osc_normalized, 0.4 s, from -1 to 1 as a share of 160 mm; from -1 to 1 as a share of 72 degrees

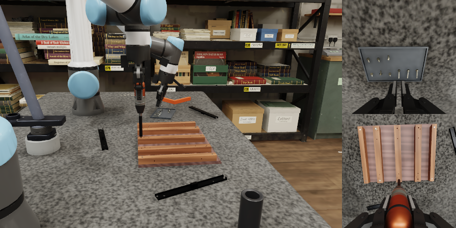R 315 9 186, 1 0 -100, 0 -100 0, 34. L 396 363 60, -25 6 -97, -27 -96 1, 8. Camera 337 -841 379, 9 95 -30, 100 -9 1

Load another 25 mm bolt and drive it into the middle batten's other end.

[-0.001, -0.001, -0.005, 0.000, 0.000, 0.000, 0.42, 0.000, 0.000, 0.000, 0.000, 0.000, 0.000, 0.79]
